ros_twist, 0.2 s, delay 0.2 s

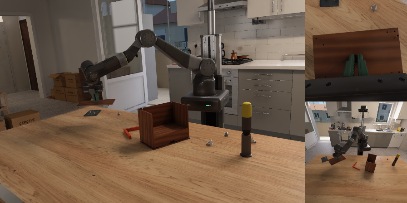R 478 -560 175, -37 -20 -91, -46 89 -1, 7. Base. Camera 1688 466 503, -86 -45 -23, -45 89 -7

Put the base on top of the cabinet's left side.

twist: {linear: {x: 0.005, y: 0.032, z: 0.079}, angular: {x: -0.03, y: -0.07, z: -0.13}}
gripper: {position: 0.000}
cmd_vel: {linear: {x: 0.000, y: 0.000}, angular: {z: 0.00}}
